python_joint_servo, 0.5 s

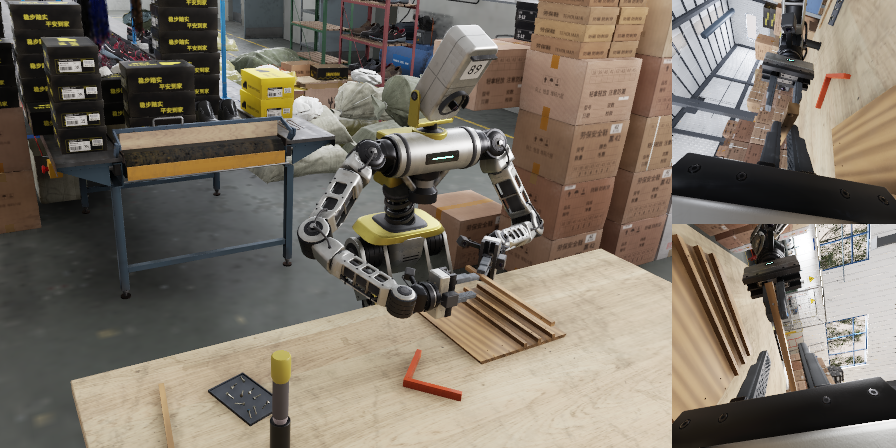R joints 42 51 -55 79 156 -69 -11, 460 -150 164, 0 100 -3, -1 3 100, 38. L joints 21 27 -60 116 -18 -18 -41, 413 -78 159, 61 -79 0, -1 0 -100, 10. Torso joints 380. Base. Camera 1479 -1127 897, -80 46 -39, 48 88 5
right.servo_j([0.727, 0.892, -0.959, 1.377, 2.714, -1.202, -0.191])
right.gripper.move(0.038)
left.servo_j([0.363, 0.468, -1.045, 2.022, -0.320, -0.307, -0.712])
left.gripper.move(0.010)
torso.move(0.380)
base.move(0.000, 0.000, 0.000)

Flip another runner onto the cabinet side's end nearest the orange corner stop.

right.servo_j([0.701, 0.857, -0.924, 1.350, 2.709, -1.221, -0.194])
right.gripper.move(0.036)
left.servo_j([0.365, 0.469, -1.047, 2.024, -0.319, -0.308, -0.713])
left.gripper.move(0.000)
